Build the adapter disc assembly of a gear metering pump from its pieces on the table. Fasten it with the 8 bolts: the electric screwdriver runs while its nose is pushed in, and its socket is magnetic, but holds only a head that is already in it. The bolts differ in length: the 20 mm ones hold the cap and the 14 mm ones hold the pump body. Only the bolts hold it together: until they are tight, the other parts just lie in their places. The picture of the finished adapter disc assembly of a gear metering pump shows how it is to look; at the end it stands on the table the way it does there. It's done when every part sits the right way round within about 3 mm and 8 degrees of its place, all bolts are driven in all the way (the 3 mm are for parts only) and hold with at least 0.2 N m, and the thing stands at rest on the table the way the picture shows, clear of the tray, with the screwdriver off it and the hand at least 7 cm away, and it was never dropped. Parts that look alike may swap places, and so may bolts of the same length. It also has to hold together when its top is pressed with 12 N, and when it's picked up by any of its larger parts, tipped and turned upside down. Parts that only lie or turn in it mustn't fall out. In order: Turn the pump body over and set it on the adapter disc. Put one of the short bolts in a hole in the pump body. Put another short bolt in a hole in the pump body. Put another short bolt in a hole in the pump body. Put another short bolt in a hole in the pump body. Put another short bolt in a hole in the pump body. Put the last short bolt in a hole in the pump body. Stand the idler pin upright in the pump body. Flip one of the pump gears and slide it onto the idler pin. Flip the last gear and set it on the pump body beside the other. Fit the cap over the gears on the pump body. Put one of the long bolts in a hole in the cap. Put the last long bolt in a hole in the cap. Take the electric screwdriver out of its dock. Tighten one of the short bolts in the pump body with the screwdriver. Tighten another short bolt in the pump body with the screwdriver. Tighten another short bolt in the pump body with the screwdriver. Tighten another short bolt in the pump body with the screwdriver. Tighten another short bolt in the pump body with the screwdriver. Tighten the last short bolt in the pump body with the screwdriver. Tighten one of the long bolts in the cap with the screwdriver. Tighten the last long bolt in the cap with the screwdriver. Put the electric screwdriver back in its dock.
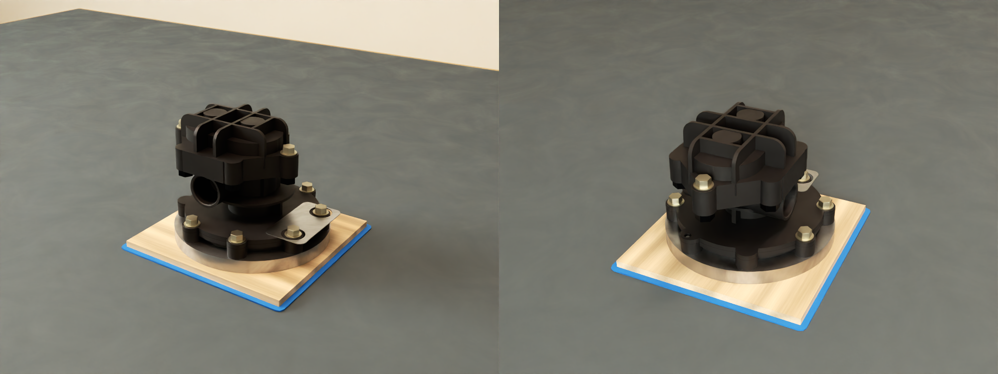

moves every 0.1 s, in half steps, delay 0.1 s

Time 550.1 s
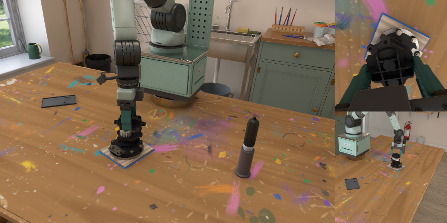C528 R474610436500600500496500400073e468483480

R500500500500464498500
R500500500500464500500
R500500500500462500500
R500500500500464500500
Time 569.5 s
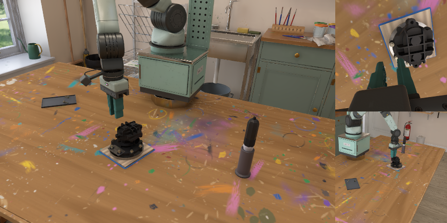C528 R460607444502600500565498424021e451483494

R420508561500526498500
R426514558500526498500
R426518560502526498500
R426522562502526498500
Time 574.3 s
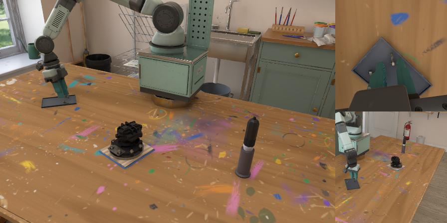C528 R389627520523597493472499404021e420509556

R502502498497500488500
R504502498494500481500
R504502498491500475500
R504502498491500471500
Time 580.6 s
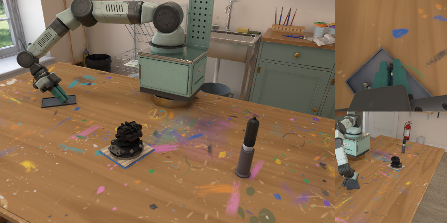C528 R391632519566573481472499404011e414541555

R518480484499498508500
R529476475495494513500
R542476463494492519500
R557480453495492525500
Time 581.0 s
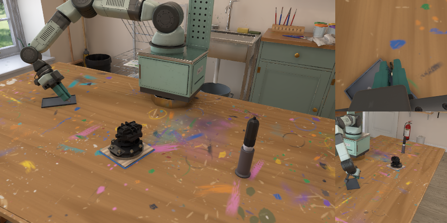C528 R397627514560577481475495403011e415532557

R569482448493490527500
R575484448493488529500
R577484447495486531500
R579484449495486531500
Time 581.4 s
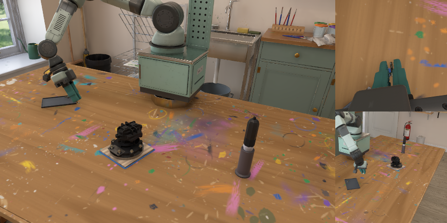C528 R412624503544588482486487402011e419513557

R577484453495486531500
R576482455495486531500
R577480453497486530500
R577480451497486530500
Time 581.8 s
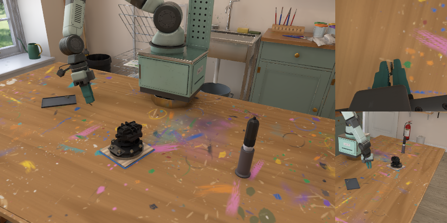C528 R429620493524596483500482402011e425496545

R571478448497484528500
R564476445499484524500
R558476443498486520500
R559474435498486518500
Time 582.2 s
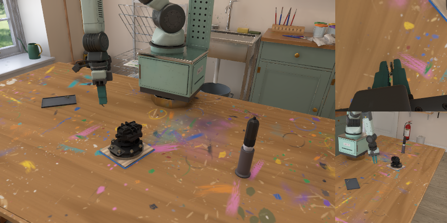C528 R444615481506598483515482403011e441480515

R559474429500486518500
R562472425500484518500
R563470429498484518500
R567470432498484518500
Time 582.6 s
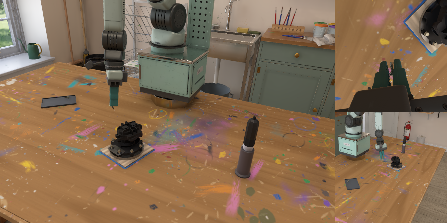C528 R457609466494598482528484405011e467472493

R569472434500484518500
R564478441500484520500
R561482449498486522500
R556490462496488523500
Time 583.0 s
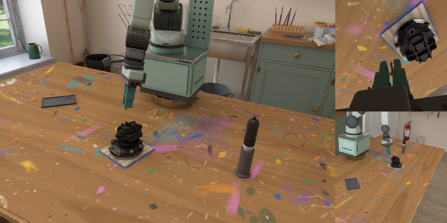C528 R472604453482596480541488409011e496469484

R549496472495488525500
R538504484493488529500
R533508490491490531500
R524514495491492529500
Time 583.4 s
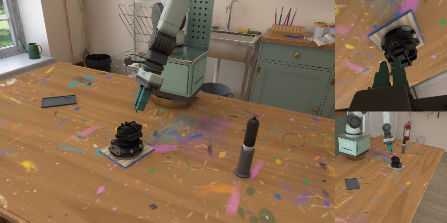C528 R481603447466590473550494414011e528475481

R518518496491492527500
R509522493494494521500
R503526492495496513500e550556495
R499526494499498506500
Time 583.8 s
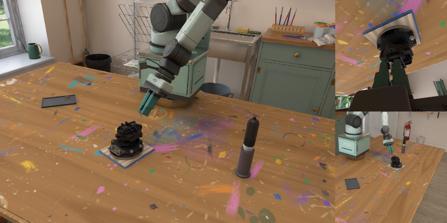C528 R484607446452581466555498416011e555491482

R496522496
R496514498500500500500
R498508500
hold
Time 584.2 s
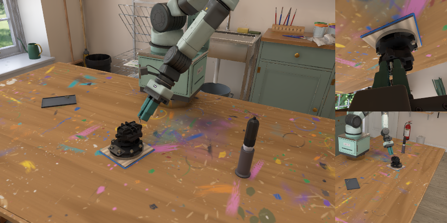C528 R484611445450580466555499417011e558498480

hold
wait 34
R500502500
R500504498
R500506498
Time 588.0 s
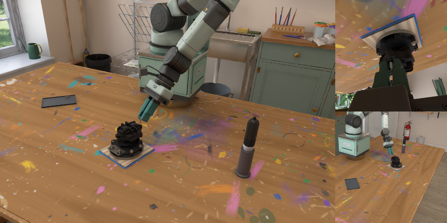C528 R484612445451580466555499417011e558498479

R498508500
R498510500
R498508500
R500504500
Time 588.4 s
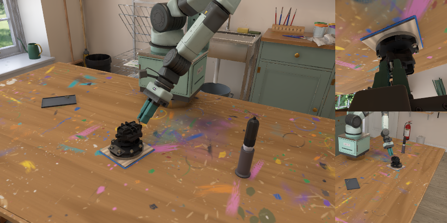C528 R483614445450580466555499417011e558500478

R500502500
R500502498
hold
R502502500
R504502504
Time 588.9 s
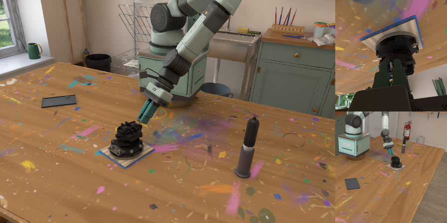C528 R483614445450580466555499417011e558500478

R502502504500500500500
R498502504
R496504504
R496504502
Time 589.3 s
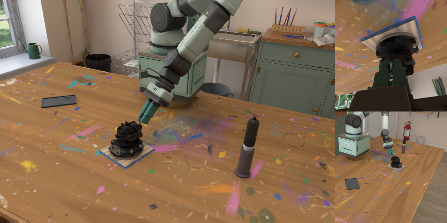C528 R483614445450579465555498417011e559501478

R498504500
R498504498
R500504498
hold
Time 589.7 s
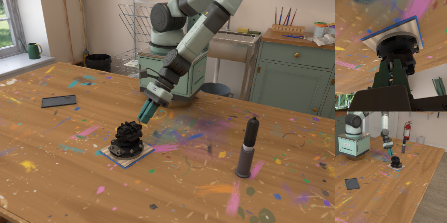C528 R483614446450579465555498417011e558501478

hold
R500506500
R500508498
R500500500500500500500
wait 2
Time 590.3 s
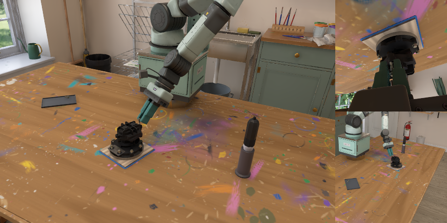C528 R483614445450579465555499417011e559501478

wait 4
R500500498
R500496498
R500492498
R500494500
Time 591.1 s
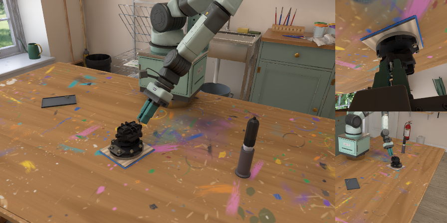C528 R483614445450579465555498416011e559501478

hold
hold
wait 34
R502502500502500498500
R502506502
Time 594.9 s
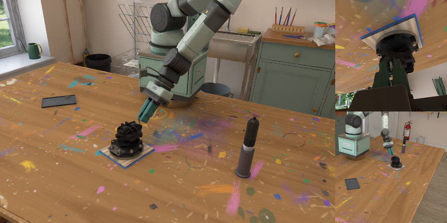C528 R483613445450579466555499417011e558500479

R500506502
R500504500
R500502498
hold
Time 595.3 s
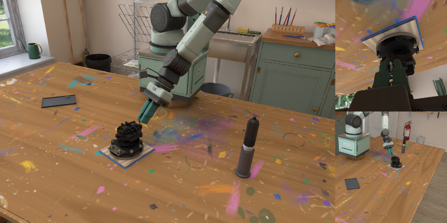C528 R483614445450580466555499416011e558500478

hold
R502502500
hold
R502502502
R498502504
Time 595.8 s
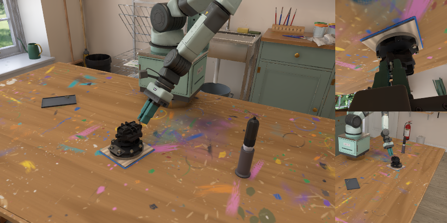C528 R484614445450580466555499416011e558500478

hold
R496502502
R496502498
R498502498
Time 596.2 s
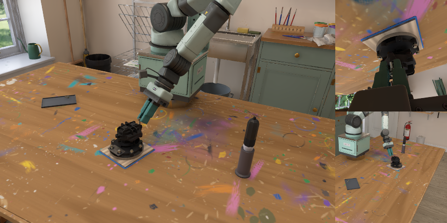C528 R483614446451580466555498417011e558500478

R500502498
hold
R502504500
hold
R502506500
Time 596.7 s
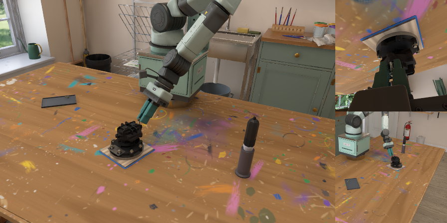C528 R483614445450580466555499416011e558500478

R502510500
R500500500500500500500
hold
hold
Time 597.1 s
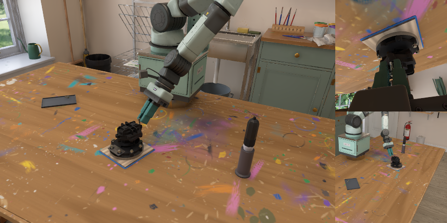C528 R483614445450579466555498416011e559501479

hold
hold
hold
hold
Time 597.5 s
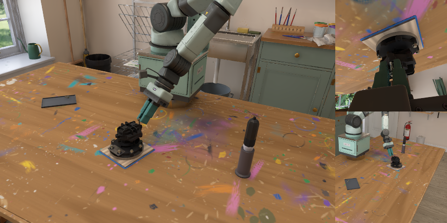C528 R483614445450580466555498416011e558501478

R502498500502500498500
R502494500
R502492500
hold
hold
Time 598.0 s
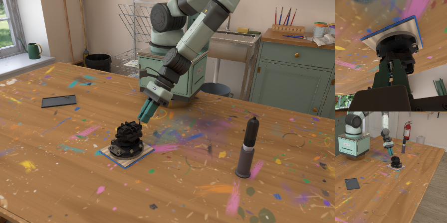C528 R484613445451580466555499416011e557499479

hold
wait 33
R498502500
R498504500498500502500
R498506500
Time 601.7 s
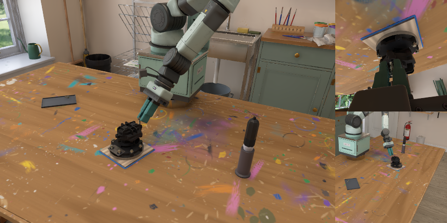C528 R483613445451580466555499416011e557499478

R498506500
R498504498
R498502496
R500502496
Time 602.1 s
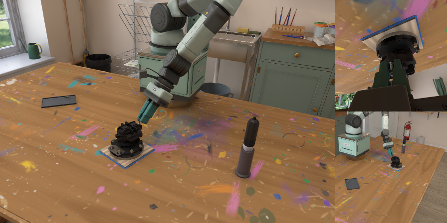C528 R483614445450579466555498416011e558501478

R502502500
R504502502
hold
R502500504
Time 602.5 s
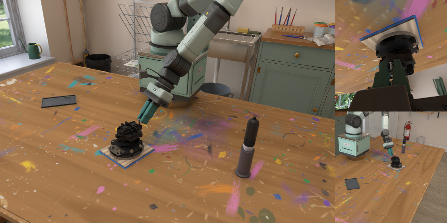C528 R483614445450579466555498416011e559501478

hold
R500500504
hold
R498502502
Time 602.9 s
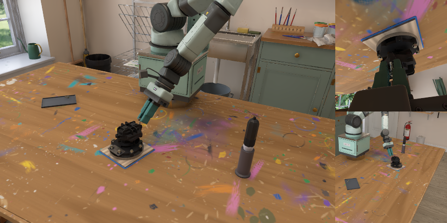C528 R483614446450580466555498416011e559501478

R496502500
hold
R496502498
R496502496
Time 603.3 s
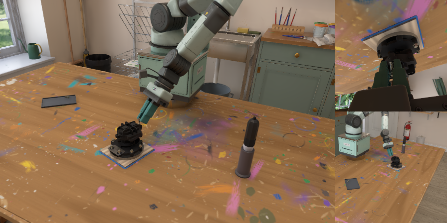C528 R483614446450579466555498416011e559501478

hold
R500502496
R502502496
R504502500
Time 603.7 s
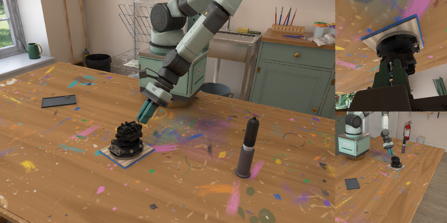C528 R482614445450579466555499416011e558501478

R504502502
R502504502
R502506500
R502508498
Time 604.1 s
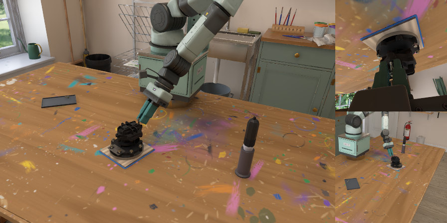C528 R483614445450579466555498416011e559501478

R500500500500500500500
hold
hold
hold
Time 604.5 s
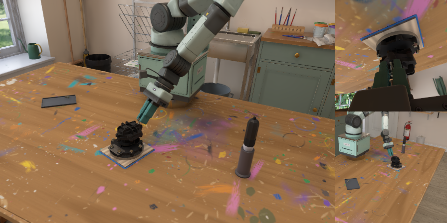C528 R483614445449579466555498416011e559502478

hold
hold
R502500500502500498500
hold
R502502498
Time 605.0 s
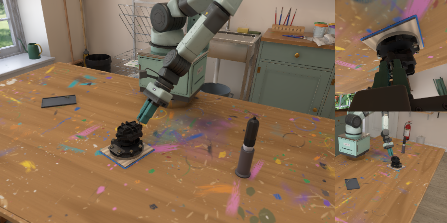C528 R483614445450580466554499416011e558501478

R502504498500498500500
hold
R502502498
R500502500500500498500
